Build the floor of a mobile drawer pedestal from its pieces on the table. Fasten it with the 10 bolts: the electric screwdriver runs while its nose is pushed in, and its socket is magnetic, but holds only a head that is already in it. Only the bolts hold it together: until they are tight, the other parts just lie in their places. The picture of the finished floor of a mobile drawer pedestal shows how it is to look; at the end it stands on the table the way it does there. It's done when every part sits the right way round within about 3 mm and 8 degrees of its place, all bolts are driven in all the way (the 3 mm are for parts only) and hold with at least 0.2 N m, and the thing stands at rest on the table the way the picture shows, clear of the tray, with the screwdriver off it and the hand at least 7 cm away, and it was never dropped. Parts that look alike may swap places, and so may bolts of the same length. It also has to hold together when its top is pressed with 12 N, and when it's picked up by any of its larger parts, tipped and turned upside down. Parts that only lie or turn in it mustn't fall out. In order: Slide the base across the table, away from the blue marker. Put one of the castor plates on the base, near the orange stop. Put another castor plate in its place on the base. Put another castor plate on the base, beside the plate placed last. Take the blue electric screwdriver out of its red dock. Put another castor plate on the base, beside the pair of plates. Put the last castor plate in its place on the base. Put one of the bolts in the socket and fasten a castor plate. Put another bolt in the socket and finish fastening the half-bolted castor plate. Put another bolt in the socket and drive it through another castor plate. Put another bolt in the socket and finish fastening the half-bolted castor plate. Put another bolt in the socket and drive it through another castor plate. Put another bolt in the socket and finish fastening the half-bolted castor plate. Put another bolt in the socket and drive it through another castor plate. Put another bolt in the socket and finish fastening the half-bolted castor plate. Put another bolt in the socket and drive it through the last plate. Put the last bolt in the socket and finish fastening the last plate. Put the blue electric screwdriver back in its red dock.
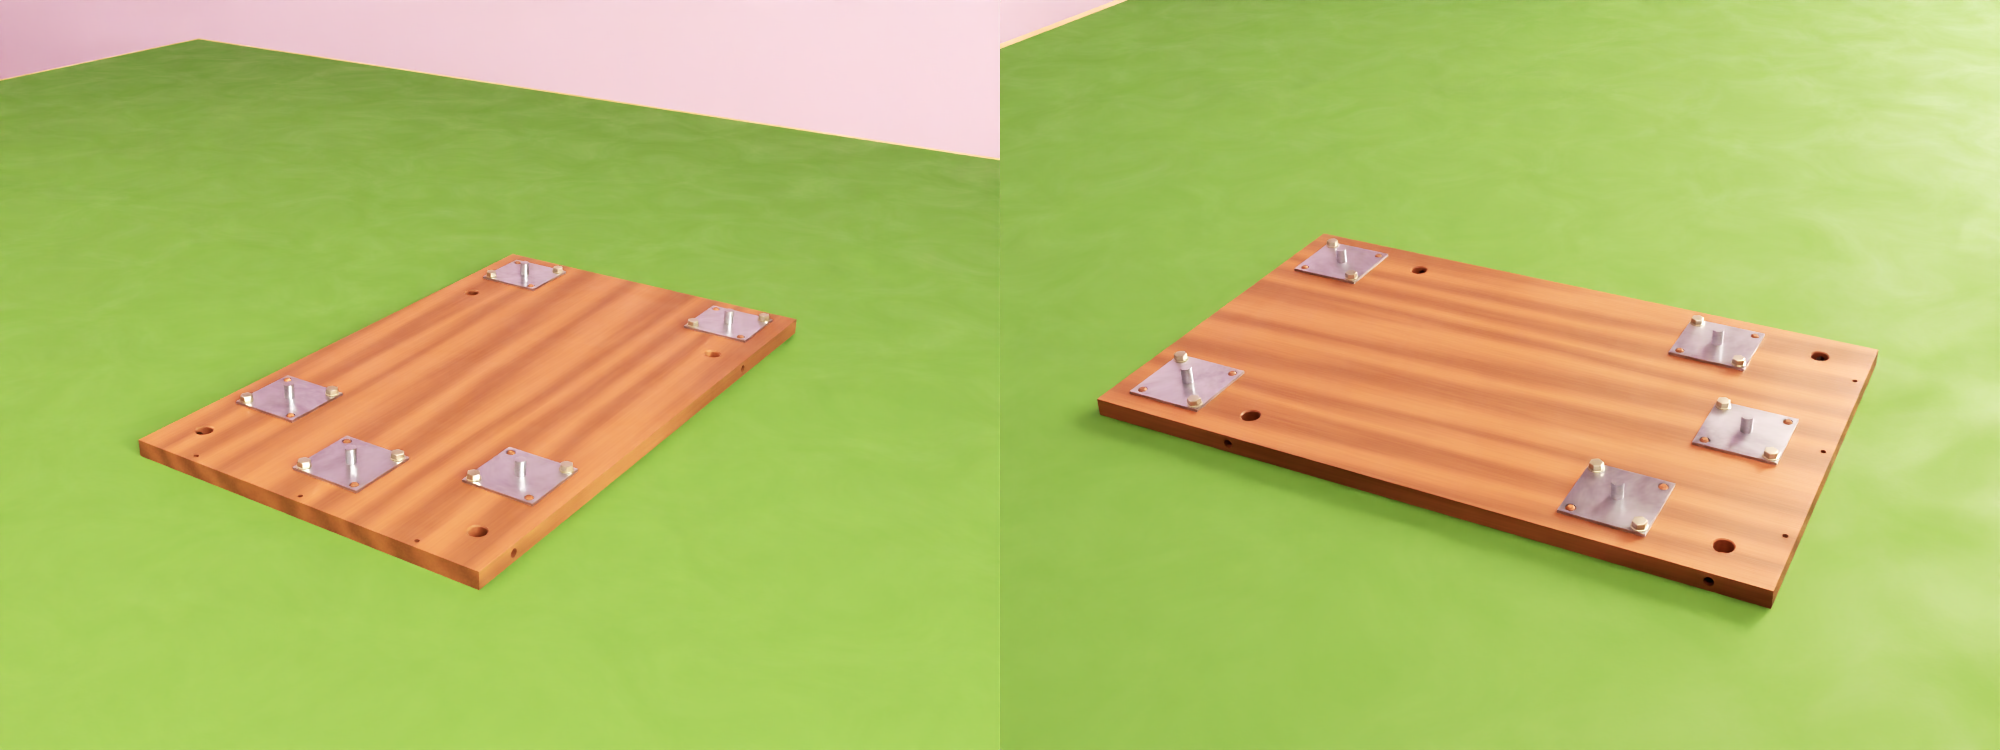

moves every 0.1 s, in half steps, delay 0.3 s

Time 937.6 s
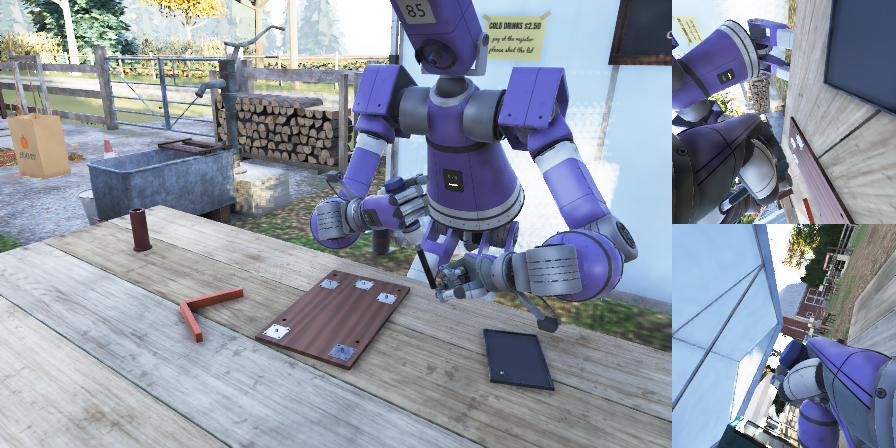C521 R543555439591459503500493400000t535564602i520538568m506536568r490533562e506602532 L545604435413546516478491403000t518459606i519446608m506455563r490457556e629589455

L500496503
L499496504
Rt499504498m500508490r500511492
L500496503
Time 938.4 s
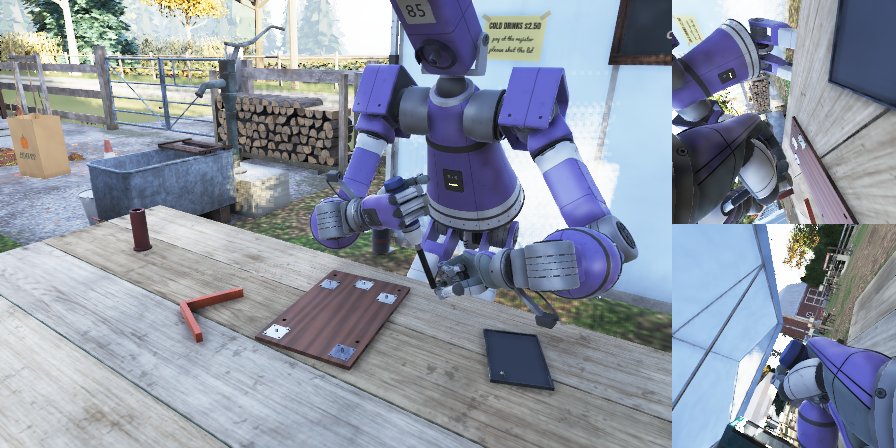C521 R543555439591459503500493400000t535564603i520538568m506537568r491533562e506602532 L545603436413546516478491403000t518459606i519447608m506455563r490457556e629589455

hold
Rt499502499
R500498500
Rt499503499m499508490
L499500499
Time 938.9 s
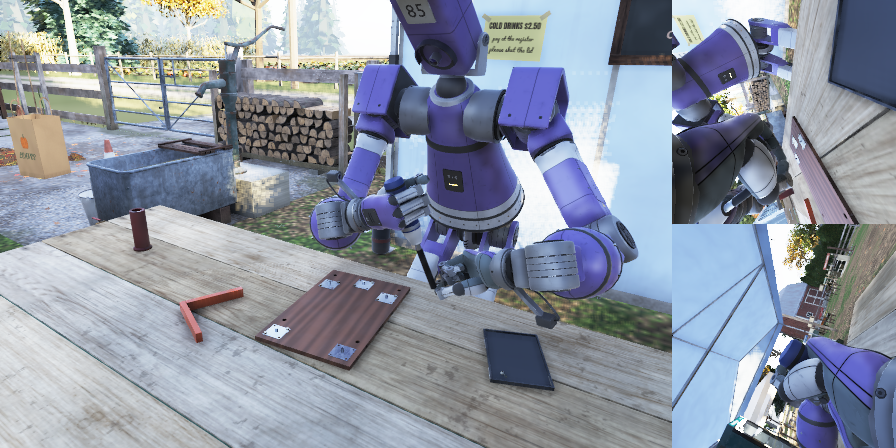C521 R543555439591460503500493400000t535564602i520538568m506537568r491533562e506602532 L545603436413546516478491403000t518459606i519446608m506455563r490457556e629589455

Rt499503498r499511491 L496500496
Rt499504498 L494500497
L493496499
Rt499504498 L494494500
Rt499502499m500508491 L494492500
Rt499501499 L494492500
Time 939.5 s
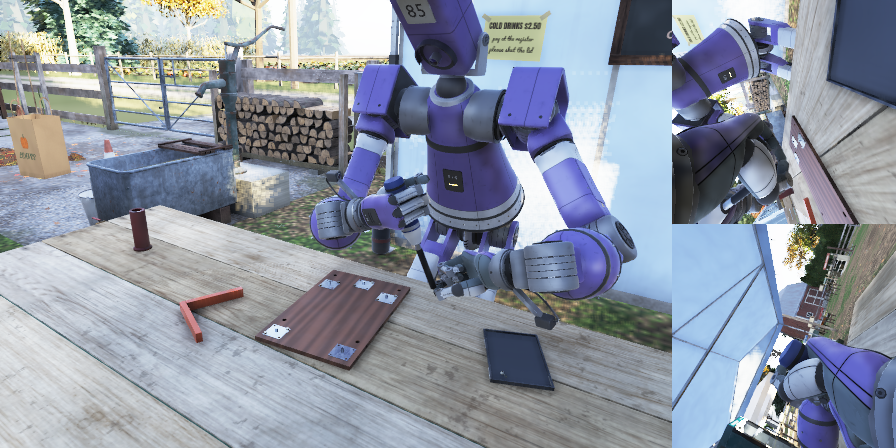C521 R543554439591460503500493400000t535564603i520538568m505537568r491533562e506602532 L544603436413546516478491403000t518459606i519446608m506455563r490457556e628589455

L494490500
L493490501t498494496
L492488500
Rm501507490r498511492
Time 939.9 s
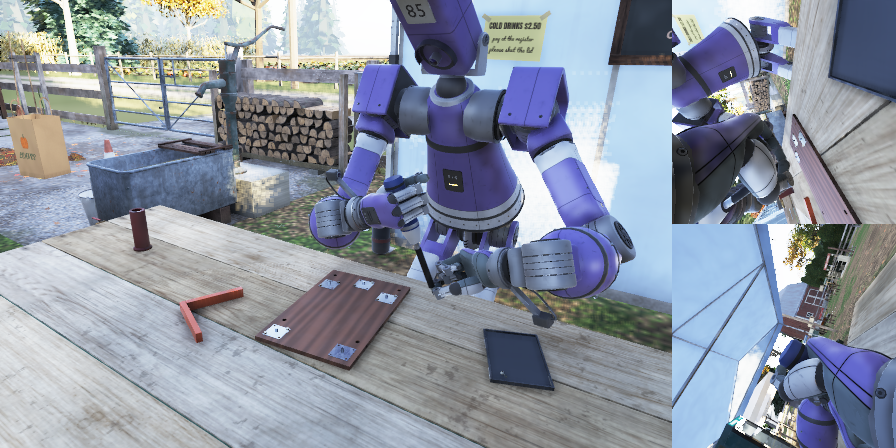C521 R543554439592460503500492400000t535564603i520538568m505537568r491533562e506602532 L543603436413546516478491403000t519459606i519446608m506455563r490457556e627589455

L494490500t499494496i501506497
Rt499502498 L494490500499500501500
Rt499503498
Rr499511492 Li501505498
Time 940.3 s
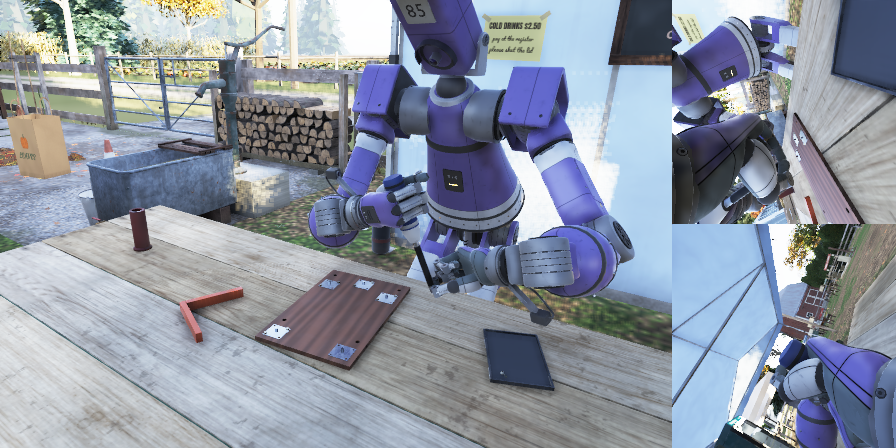C521 R543554439592461503500492400000t535564603i520538568m505537568r491533562e505601532 L542602436413546516478492403000t519459606i519447607m506455563r490457556e627589454

L497494500
Lt499496498
Lt499495497
Rt499503498m500507490
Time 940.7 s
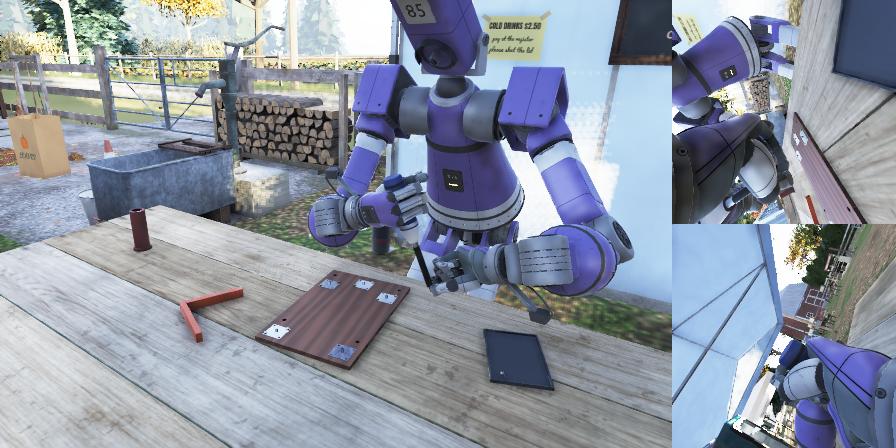C521 R543554439592462503500492400000t535564602i520537568m506536568r490533562e505601532 L542601436413546516478491403000t519458606i519447607m506455563r490457556e626589454

Li501505497
Rt499504498
hold
hold
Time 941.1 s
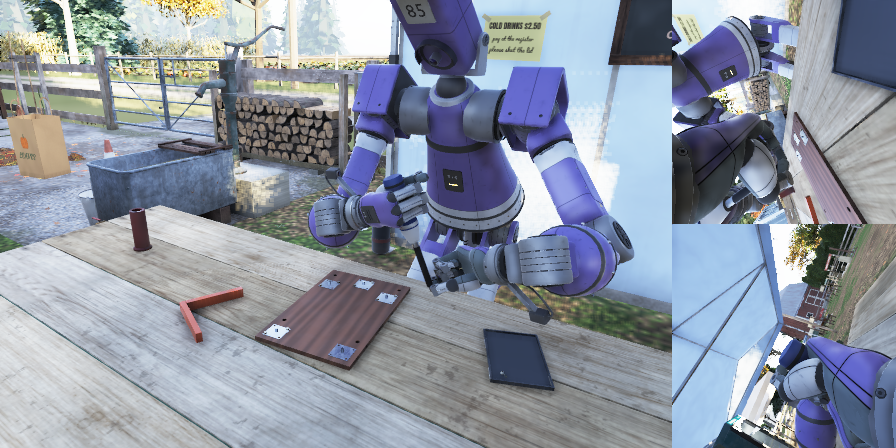C521 R543554439592462503500492400000t535564602i520538568m506536568r490533562e505601532 L542601436413546516478491403000t519458606i519447607m506455563r490457556e626589454

Rr500511492
Rt499504498 L499496499i500505498
Rm499507490 L504500499t499496498i500504498
L508504500t498497498
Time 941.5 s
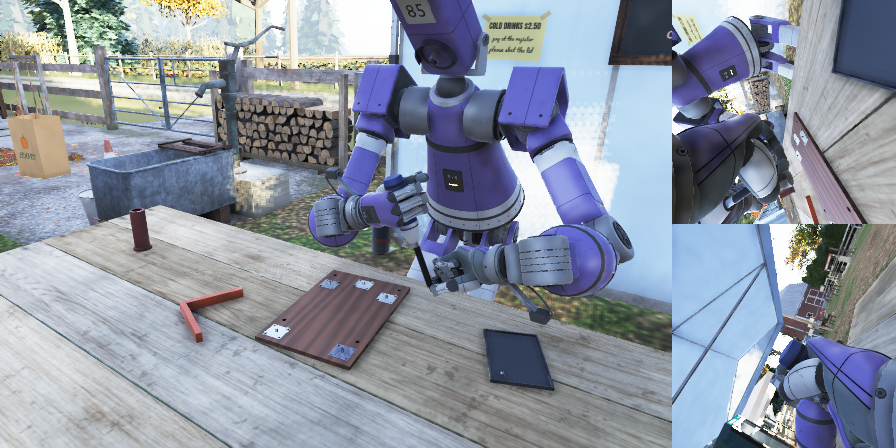C521 R543554439592462503500492400000t535565602i520538568m506536568r490533562e505601532 L542601436413546516478491403000t520458606i520447607m506455563r490457556e626589454

L511506500i501503498m500500501r500500501
Rt498505497 L511510500t499498499i501503499m500501502
L511512500r500501502
Rr499510491 L510514499m500501502r500501502
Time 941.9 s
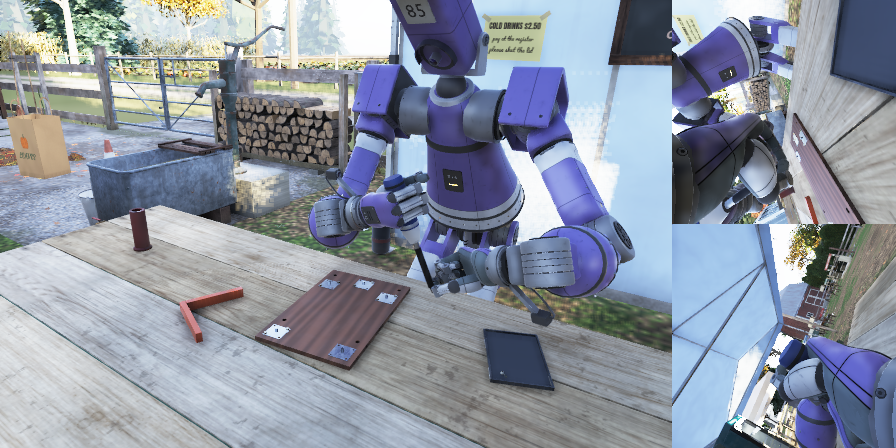C521 R543554439592461503500492400000t535565603i520538568m505537568r491533562e506602532 L543602436412546516478491403000t519458606i519447607m506455563r490457556e627589455

Rt499505496 L507514499i500502499m500500502r500501502
Rm500507490 L507514499
Rt500502498 L510514499i500502499m500500502r500501501
Rt500501500 L514510497
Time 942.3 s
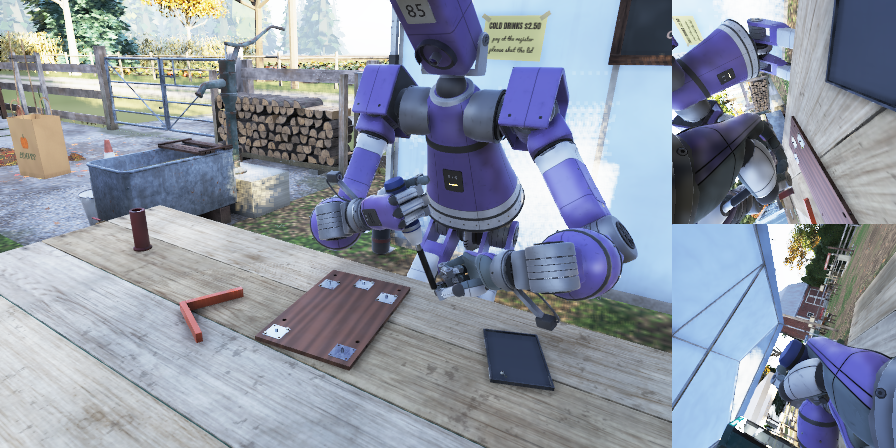C521 R543555439591459503500492400000t534565603i520538568m505537568r491533562e506602532 L545604436412546515478491403000t518458606i520447608m506456565r490458558e629590455

L517504497r500500501
L518500496r500500501
Rm501508490 L513500499
Rt499502498
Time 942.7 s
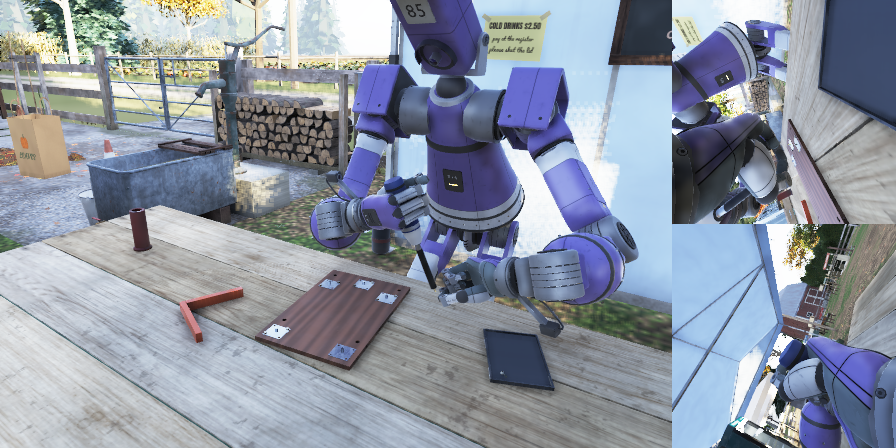C521 R543555439591459503500493400000t535565602i520538568m505536568r491533562e506602532 L547607435412546516478491403000t518458606i519447608m506456567r490458559e630590456

Lm500500501
Rt499503498
hold
Rt498503498
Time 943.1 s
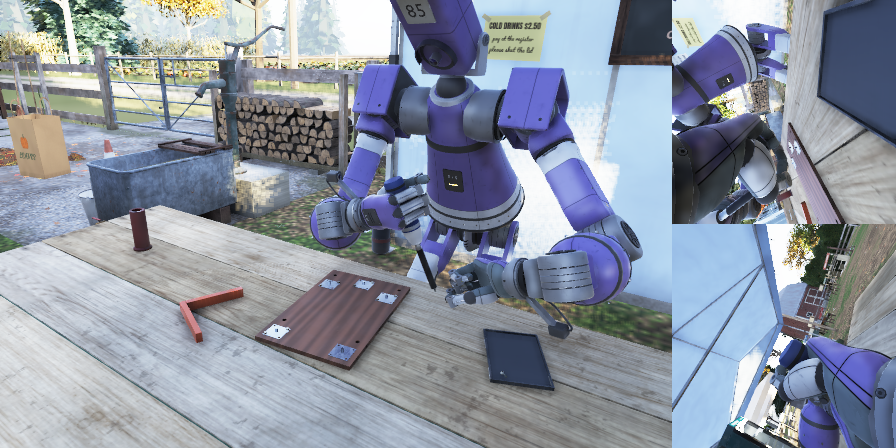C521 R543555439591459503500493400000t535564602i520538568m506537568r491533562e506602532 L550607435412546516478491403000t518458606i519447608m506456568r490459560e632590457

hold
hold
Rt500502499m500507490r499511492
Rt500501500
hold
hold
Rt499502499
Rm499507490
Rt499503498
hold
hold
Rt499503498
hold
Rt499504498
Rm500507490
Rt498504497
hold
hold
Rt499502499m501507490
Rt500501500
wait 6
Rt499503498
Rm500507490
hold
hold
Rt499504498
Rr498510491
hold
Rt498504497m499507490
hold
hold
Rr500511492
hold
hold
Rm500508490
R499500499 Lt500499499i500501499m500500501r500500501
R496502496500502503500 Lt500500499m500500502r500501503
R484506484503506508500t499504497i502507489m501507490 L504500499t500507501i499494500m500499504r500501505
R469514472504512516500 L510500499t500509501i499492500r500501505
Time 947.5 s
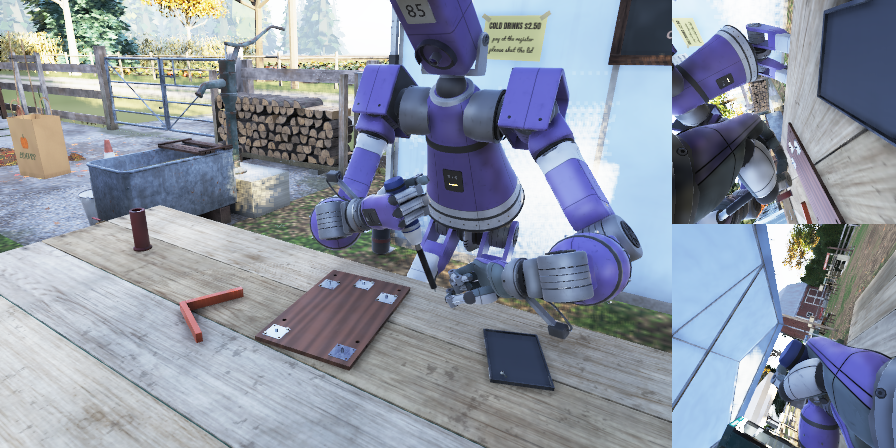C521 R543555439591459503500493400000t534565602i520538568m505537568r491533562e506602532 L550607435412546516478491403000t518458606i519447608m506456568r490459560e632590457

R450524456506518523500t499502499 L513498496500500494500m500500502
R439532445509522528500t500501500 L516496493499500487500t500504500m500500502
R429536438511526531500 L517496486500502475500
R426538435511528531500t500501500 L516496482500502460500m500500502e487462465
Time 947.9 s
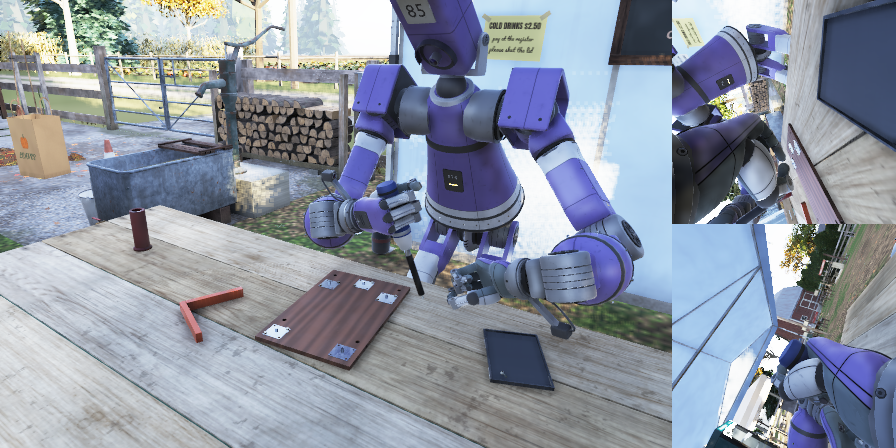C521 R539557435594466497495495400000t535565601i520538568m506536568r491533562e504600531 L551607435413546516478491403001t517464607i518441608m506455572r490460565e633589457

R428538439509524528500 L513494473500500446500m500501501e483440449
R438538449506518523500i501507489 L513494470501498439500e476426442
R450536465506512514500 L514494466504490436500e469422446
R466532477503506508500m500508490 L514496463506482438500e466428455
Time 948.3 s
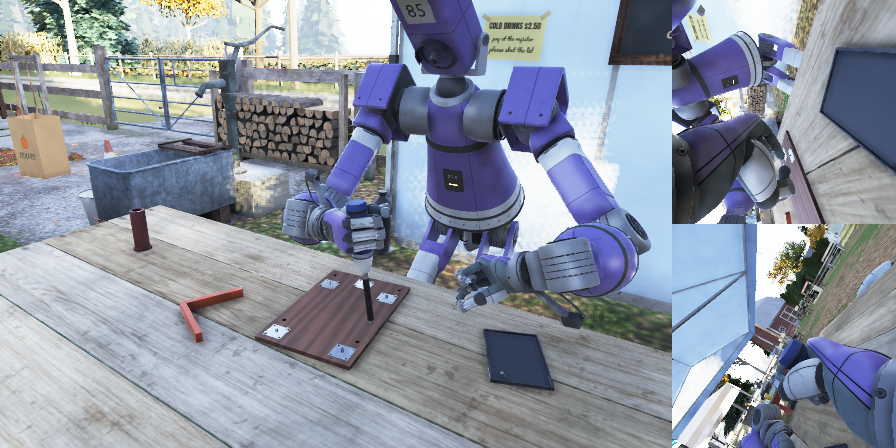C521 R524566421597486478478499403000t535564603i520538568m506536568r491533562e496594527 L554607432425564516476496403004t517467607i518439608m506456574r490460566e632585452

R480526489 L515498462507472442500e469440466
R489522494 L518502462510462448500
R496510499i500507489 L517504463511454458500
R499506501501502501500m499507490 L517510466511446463500
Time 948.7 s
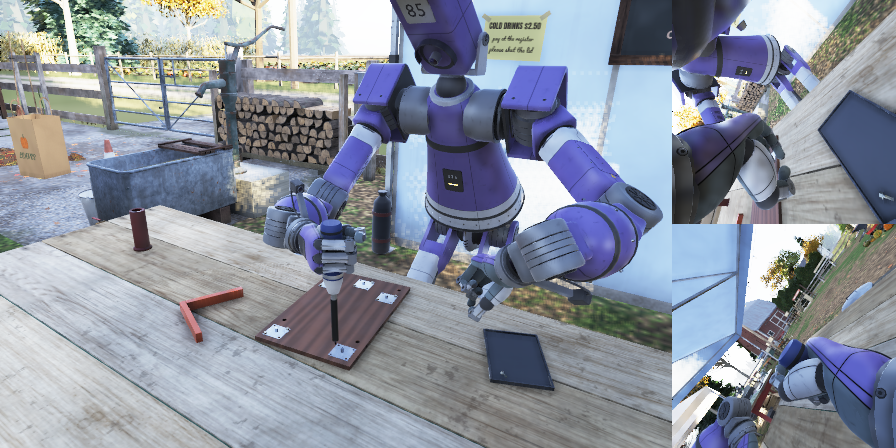C521 R515573415596495472472499404000t535564603i520538568m506537568r491533562e495589523 L558607425454587514482507402004t517467607i518439608m506457574r490460566e626570442

L517512466507440470500
R500500500t499502499 L517512466504438476500e531494503
L518514467501434482500
Rt499502498 L518514470499434484500
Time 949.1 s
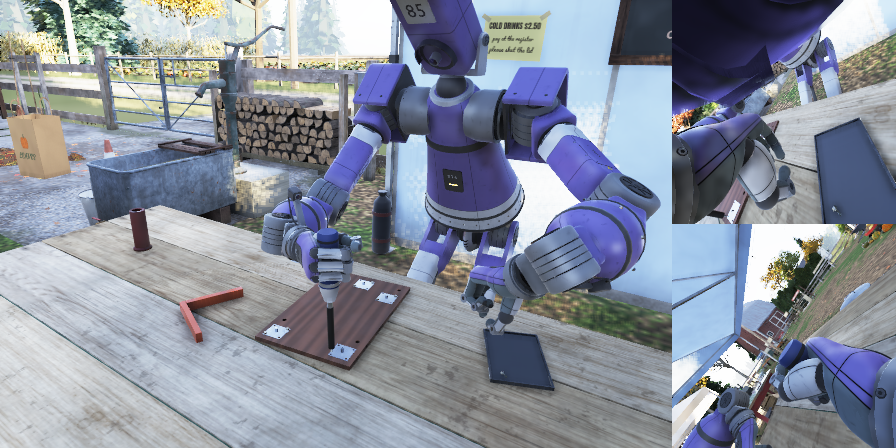C521 R514576414596495471471499404000t535564603i520538568m505536568r491533562e495589522 L563608416483598512524516404004t517467607i518439608m506457574r490460566e622565439

Rt499503498i501507489 L517512472496434484500
L514510475494438486500
Rt498503498 L511508480493446490500
Rm500508490 L510508484494456492500
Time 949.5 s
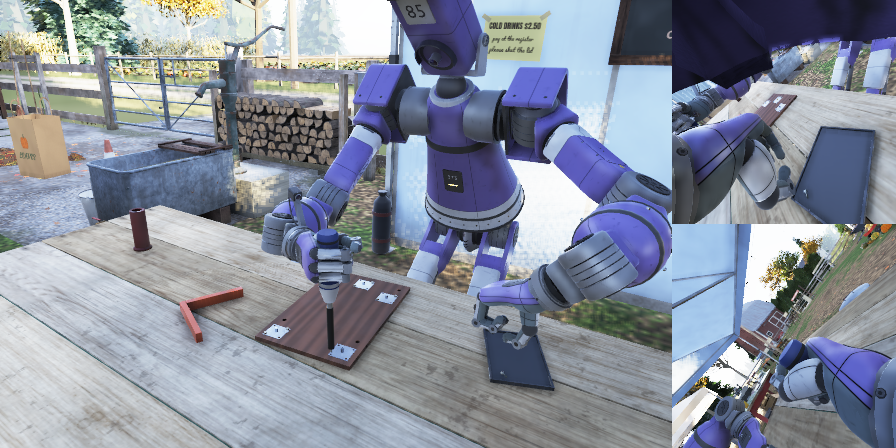C521 R514576414595495471471499404000t535564603i520538568m505536568r491533562e495589522 L567611409493600507566510426004t517467607i518439608m506457574r490460566e630564440

L507504490497472494500
Rt499503498 L503502494497486497500
Rt500502499m501507490 L501502499499494499500
Rt500501500
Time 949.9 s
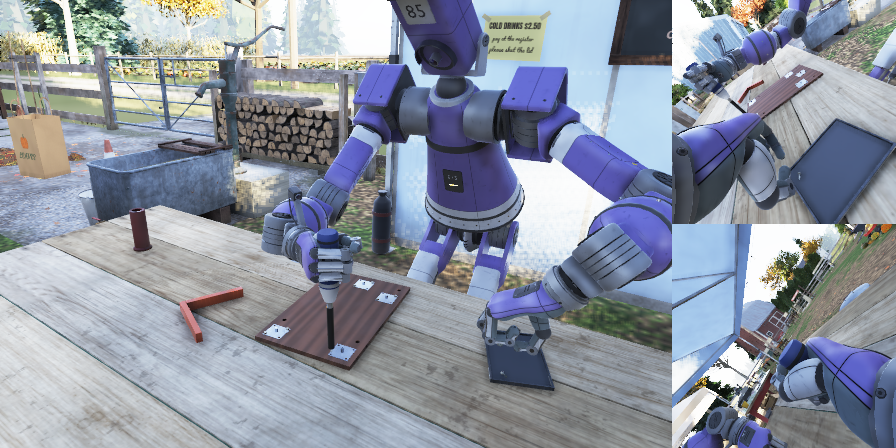C521 R514576414595495471471499404000t534564602i520538568m505537568r491533562e495589522 L569613406499600502587502452004t517467607i518439608m506457574r490460566e639564443

L500500500
hold
Rt499502499
hold
Rt499503498
Rr498510491
Ri502507489
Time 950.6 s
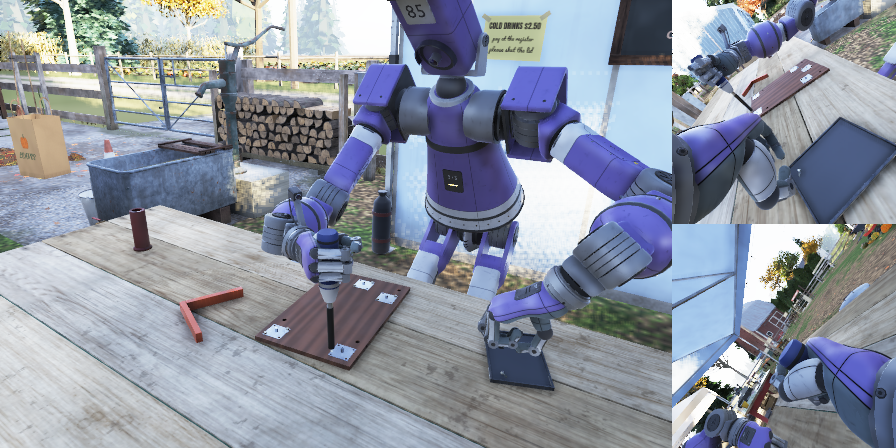C521 R514576414595495471471499404000t535564603i520538568m506536568r490533562e495589522 L570613405501600501591500458004t517467607i518439608m506457574r490460566e641564443

Rt499503498m500508490
hold
Rt499502499i501507489r499511491
Rt499501499
hold
hold
Rr500511491
hold
hold
Rm499507490
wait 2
R499500501r499511492
R499502501
hold
R500502500
R500504500m500508490
R500506500
R500504500
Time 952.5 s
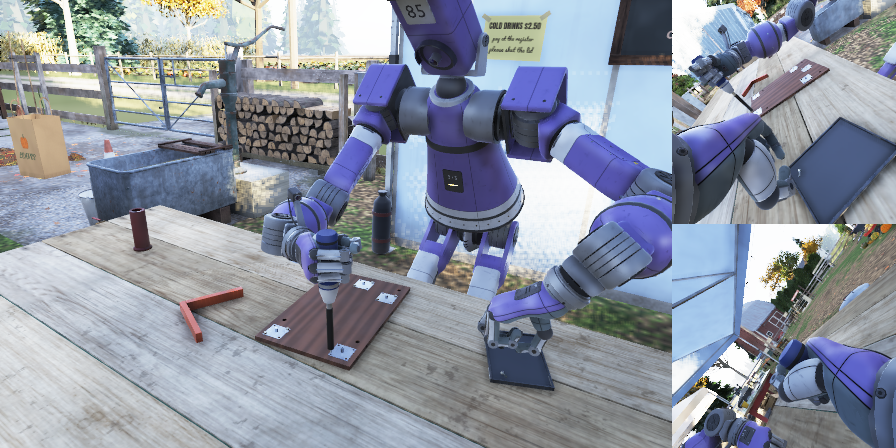C521 R513577414595495471471499404000t535564602i520538568m505536568r491533562e495589522 L570613405501600501591500458004t517467607i518439608m506457574r490460566e641564443

R500504500
R500504500i500507489
R500504500m501507490
R500504500
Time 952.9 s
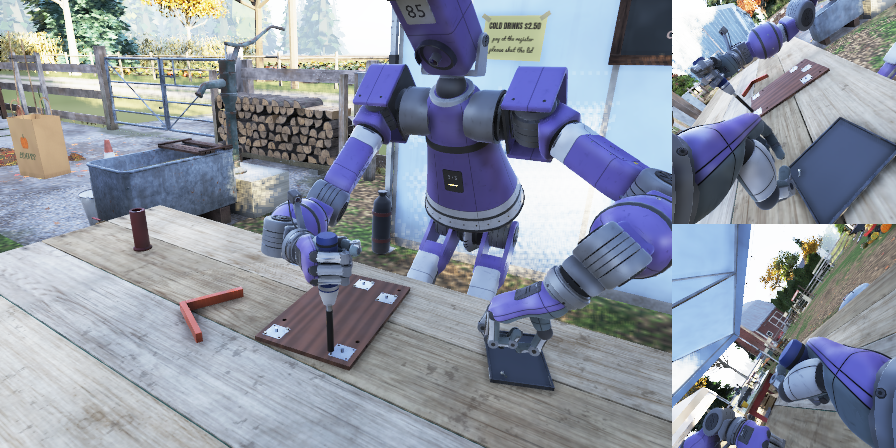C521 R513578414595495471471499404000t535564602i520538568m505537568r491533562e495589522 L570613405501600501591500458004t517467607i518439608m506457574r490460566e641564443

R500504500i501507489
R500498500t500502499
hold
Rt499503499
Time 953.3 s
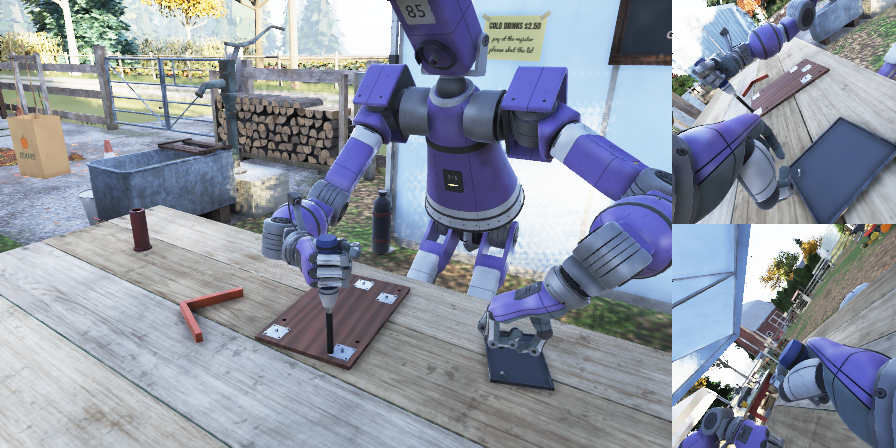C521 R513579414595495471471499404000t535564602i520538568m506536568r491533562e496590522 L570613405501600501591500458004t517467607i518439608m506457574r490460566e641564443

hold
hold
hold
Rt499503498m500508490
Rt499504498
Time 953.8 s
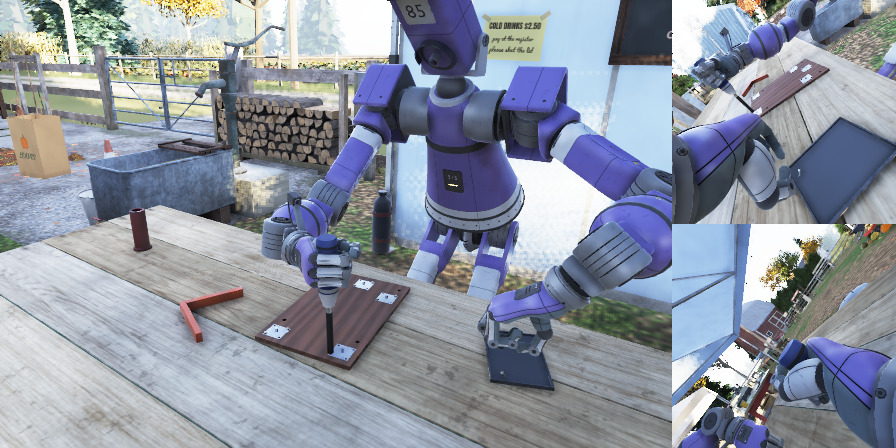C521 R513578414595495471471499404000t535564603i520538568m506537568r491533562e496590522 L570613405501600501591500458004t517467607i518439608m506457574r490460566e641564443

R500500500t499502499r499510491
R501508499
R501516499t500501499
R500524500m499507490
R499522501
hold
R497518500t499502499
hold
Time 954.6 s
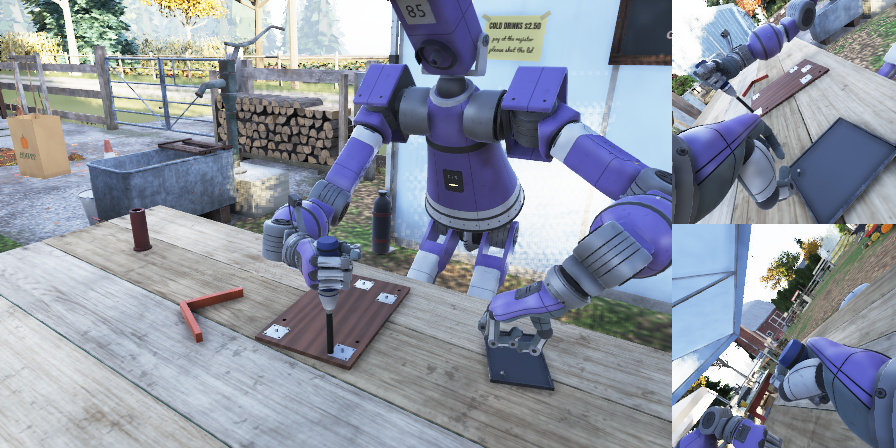C521 R514580414596496471471499404000t535564603i520538568m506536568r491533562e496590522 L570613405500600500591500458004t517467607i518439608m506457574r490460566e641563443

hold
R497516500t498503498i501507489
hold
hold
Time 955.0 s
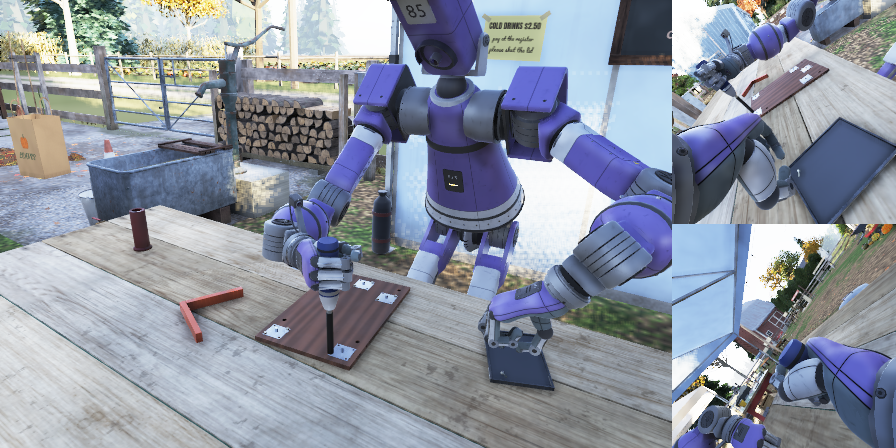C521 R514580414596497471471499404000t535564603i520538568m505536568r491533562e496590522 L570613405500600500591500458004t517467607i518439608m506457574r490460566e641564443

Rt499502499m500508490
Rt500501499
hold
hold
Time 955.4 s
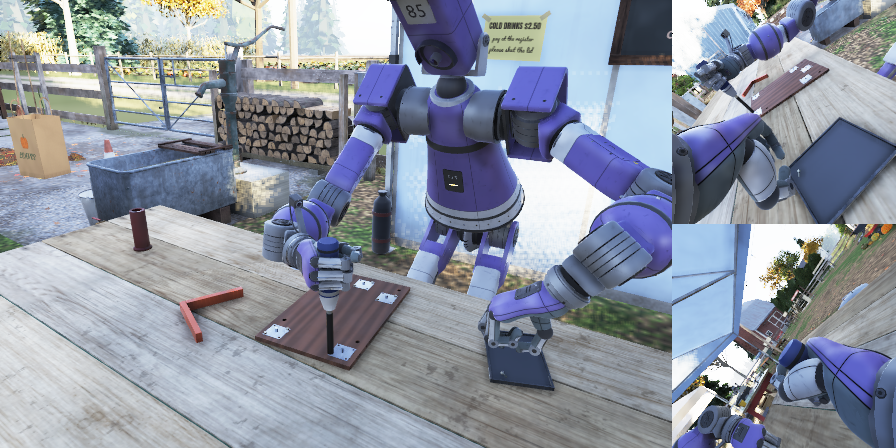C521 R514580414596497471471499404000t535564602i520538568m505536568r491533562e496590522 L570613405500600500591500458004t517467607i518439608m506457574r490460566e641564443

hold
R497516500r499511492
hold
hold
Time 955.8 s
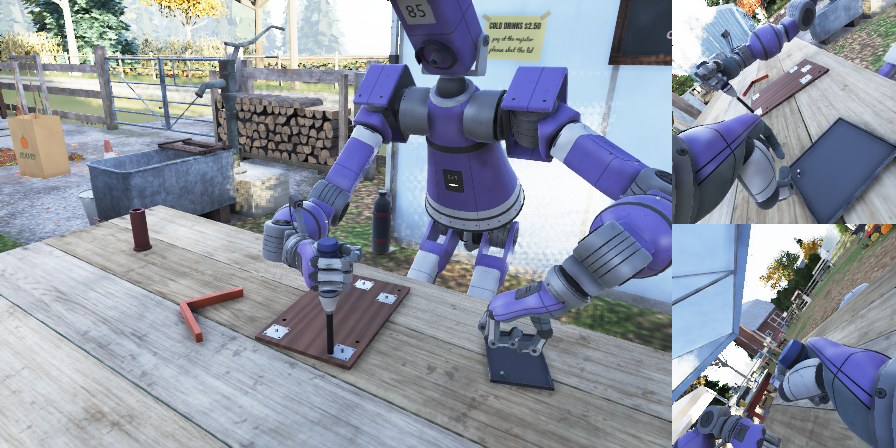C521 R514580414596497471471499404000t535564602i520538568m505536568r491533562e496590522 L570613405500600500591500458004t517467607i518439608m506457574r490460566e641564443

hold
hold
hold
hold
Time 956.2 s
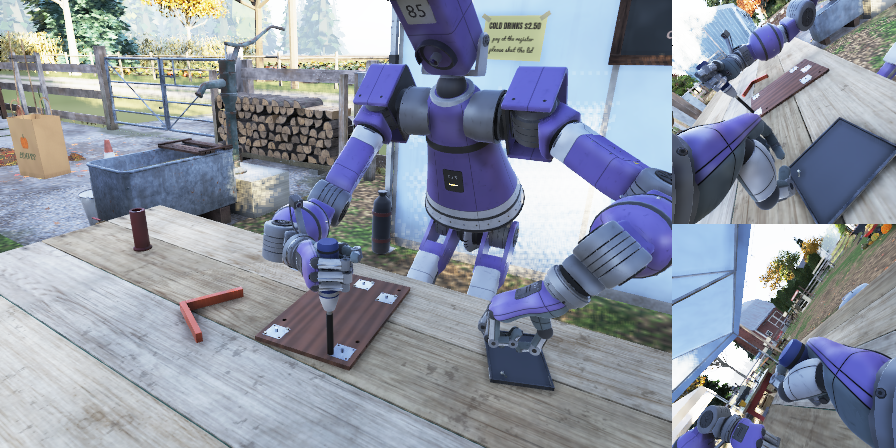C521 R514580414596497471471499404000t535564602i520538568m505537568r491533562e496590522 L570613405500600500591500458004t517467607i518439608m506457574r490460566e641564443

hold
R497516500
hold
Rr498511492
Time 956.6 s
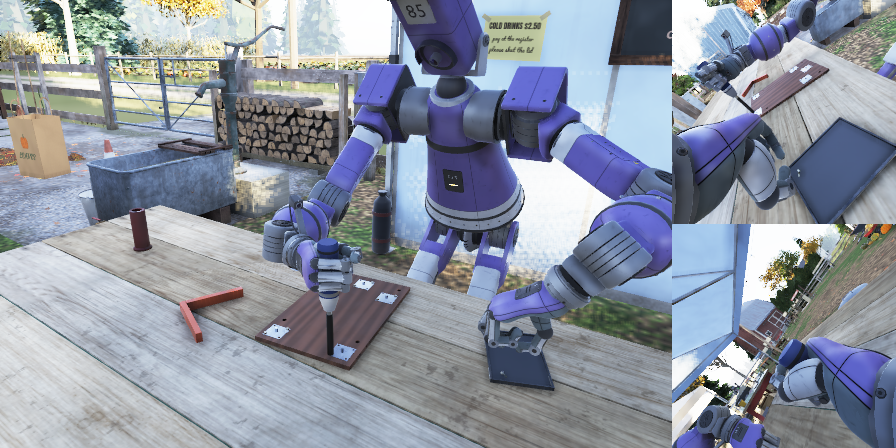C521 R514581414596497471471499404000t535564602i520538568m505537568r491533562e496590522 L570613405500600500591500458004t517467607i518439608m506457574r490460566e641564443

hold
hold
hold
hold
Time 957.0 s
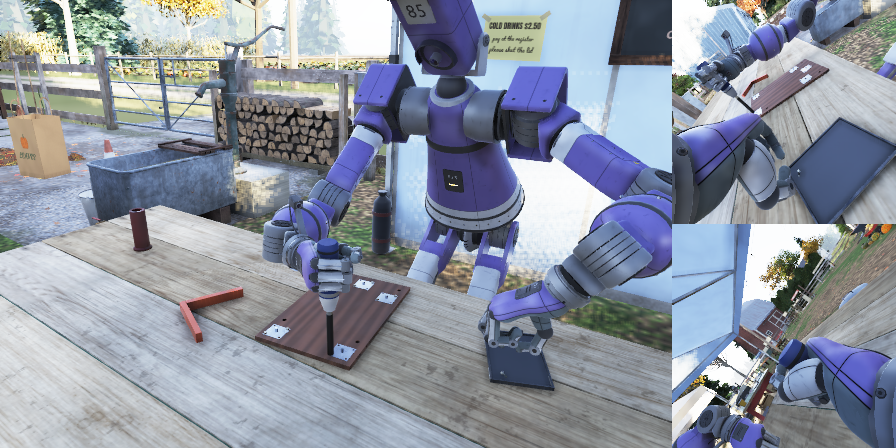C521 R514581414596497471471499404000t535564602i520537568m505536568r491533562e496589522 L570613405500600500591500458004t517467607i518439608m506457574r490460566e641564443

hold
Re565520477
Rr499511492
hold
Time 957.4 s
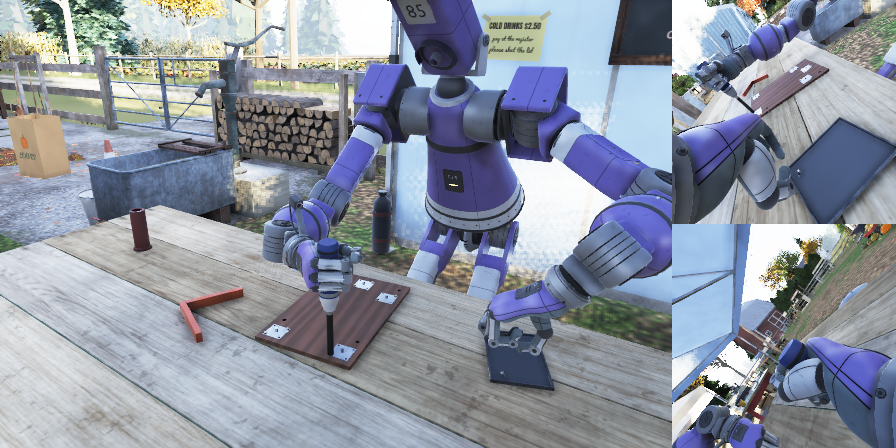C521 R514581414596497471470499404000t535564602i520537568m505536568r490533562e496590522 L570613405500600500591500458004t517467607i518439608m506457574r490460566e641564443

hold
hold
R499514501
Ri500507489
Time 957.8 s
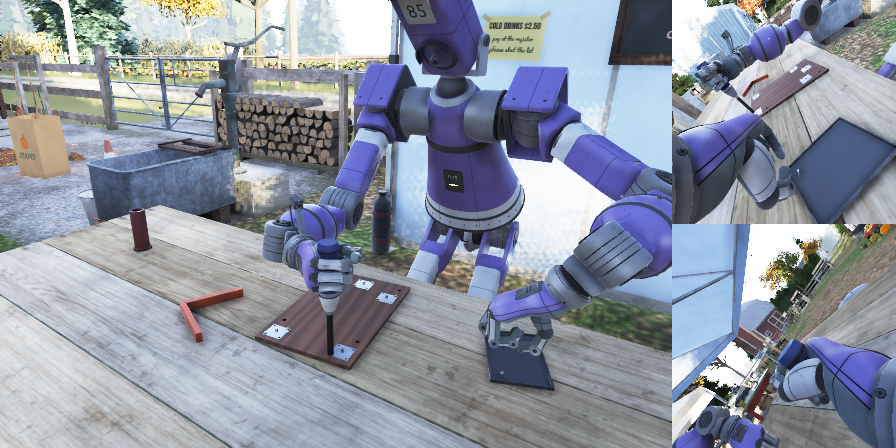C521 R514581414595497470470499405000t535564602i520537568m505536568r490533562e504592519 L570613405500600500591500458004t517467607i518439608m506457574r490460566e641564443

hold
hold
Rr499511491
Rt499502499
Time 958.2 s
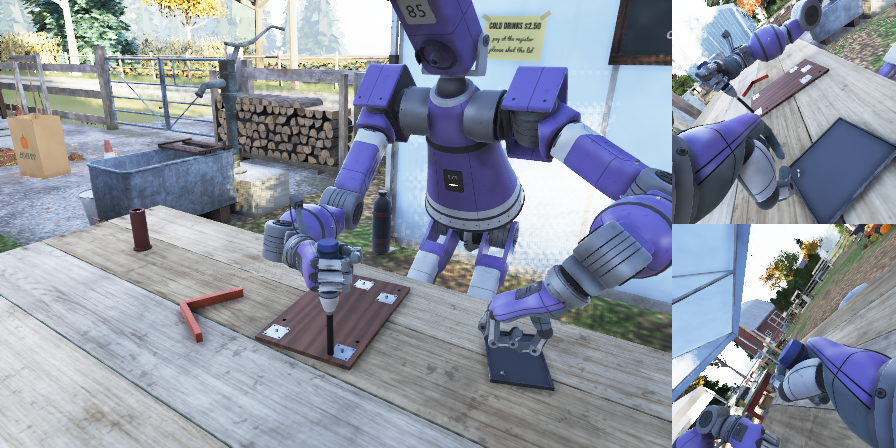C521 R514581414595497470470499405000t535564602i520537568m505536568r490533562e504592519 L570613405500600500591500458004t517467607i518439608m506457574r490460566e641564443

hold
Rt499503499
hold
hold
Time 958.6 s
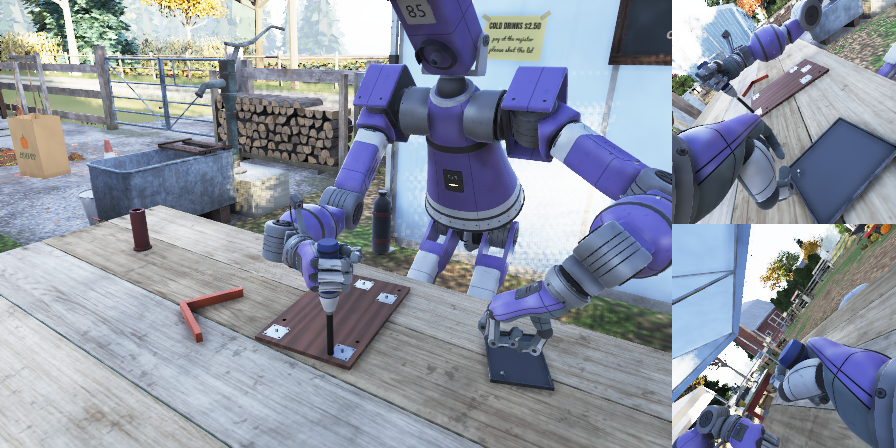C521 R514581414595497470470499404000t535564602i520537568m505536568r491533562e504592519 L570613405500600500591500458004t517467607i518439608m506457574r490460566e641564443

Rt499503498
Rt498504498
hold
hold
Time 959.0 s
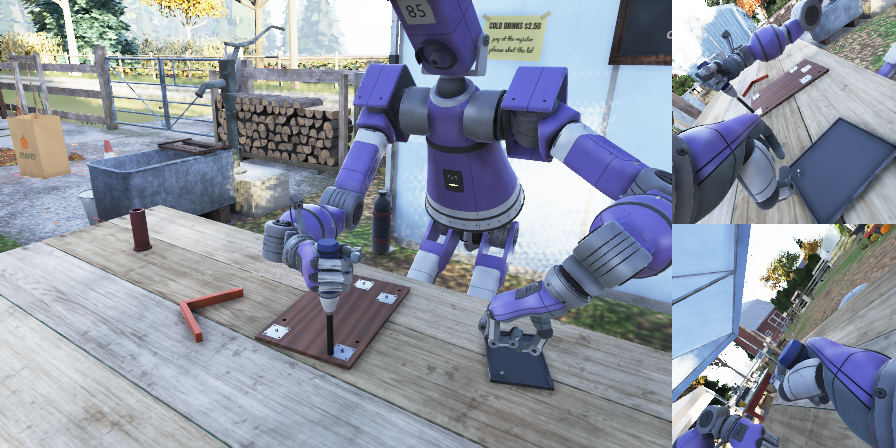C521 R514581414595497470470499404000t535564603i520538568m505536568r491533562e504592519 L570613405500600500591500458004t517467607i518439608m506457574r490460566e641564443

hold
Rt500502499i501507490
Rt500501499
hold
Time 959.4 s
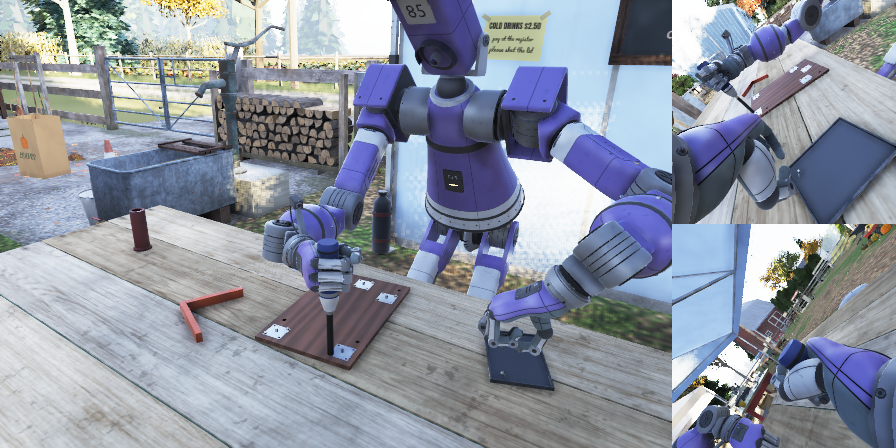C521 R514581414595497470470499404000t534564603i520538568m505536568r491533562e504592519 L570613405500600500591500458004t517467607i518439608m506457574r490460566e641564443

hold
Rt499502498
Ri501507489
Rt499503498
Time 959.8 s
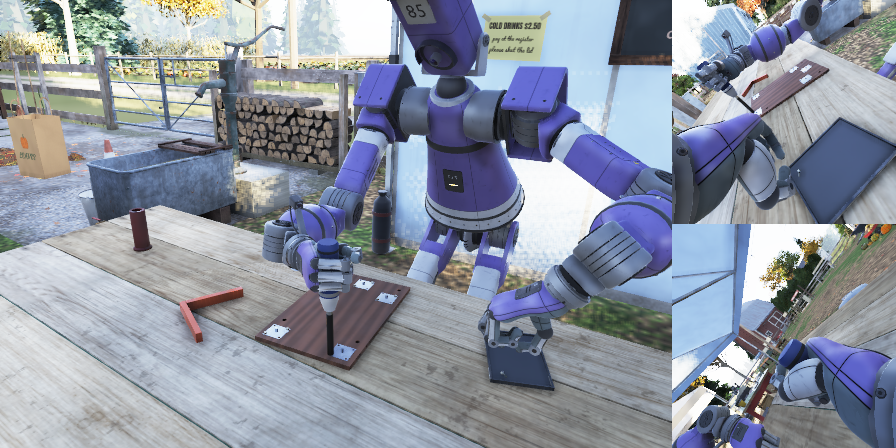C521 R514581414595497470470499404000t535564603i520538568m505536568r491533562e504592519 L570613405500600500591500458004t517467607i518439608m506457574r490460566e641564443

hold
Rt499502499
Rt500501500
hold
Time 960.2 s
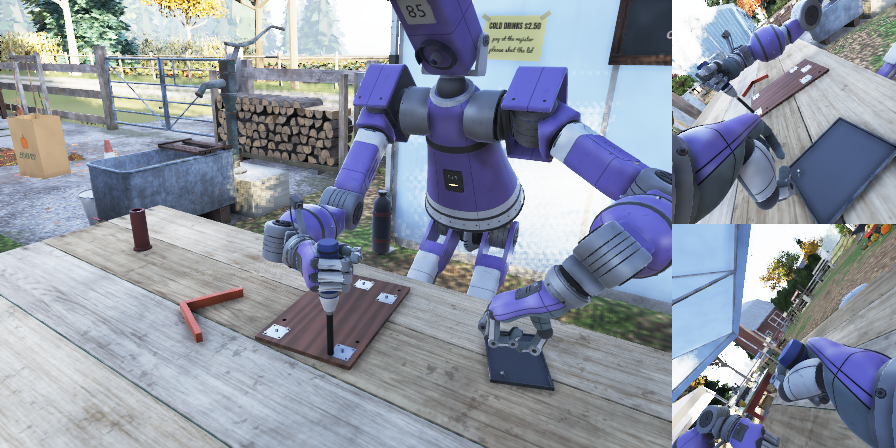C521 R514581414595497470470499404000t535564602i520538568m505536568r491533562e504592519 L570613405500600500591500458004t517467607i518439608m506457574r490460566e641564443

hold
hold
Rr500511491
hold
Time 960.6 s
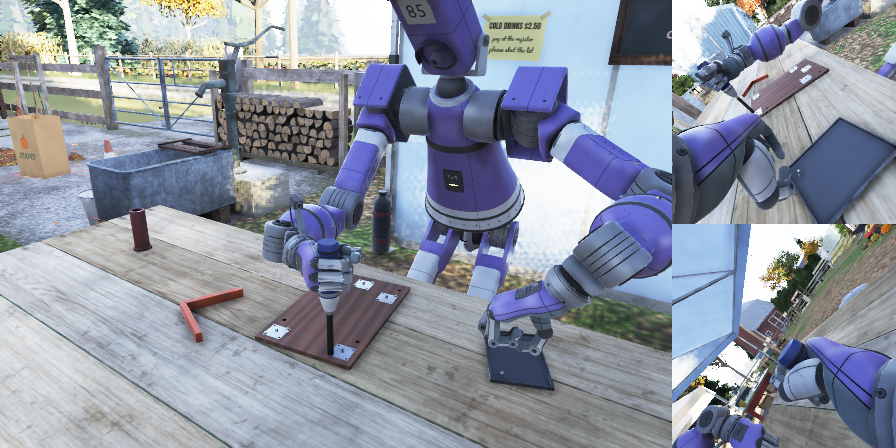C521 R514581414595497470470499404000t535564603i520538568m505536568r491533562e504592519 L570613405500600500591500458004t517467607i518439608m506457574r490460566e641564443

hold
R497514500
Rr499511491
hold
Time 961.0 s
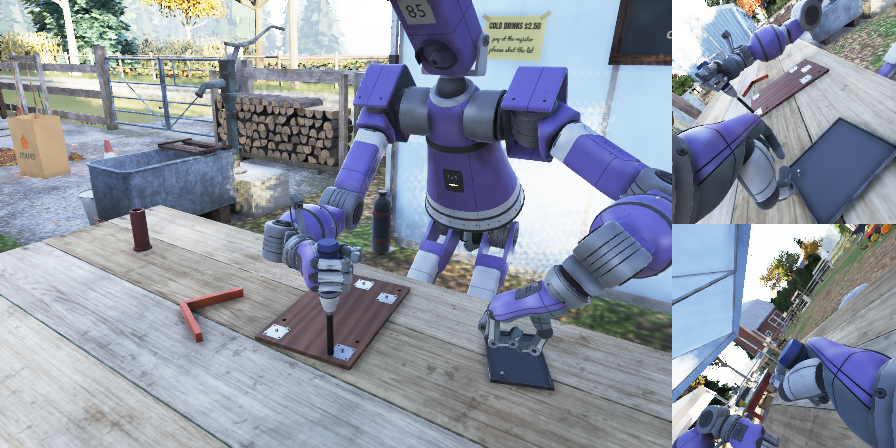C521 R514581414595497470470499404000t535564603i520538568m505536568r491533562e504592519 L570613405500600500591500458004t517467607i518439608m506457574r490460566e641564443

hold
hold
Rr498511491
hold
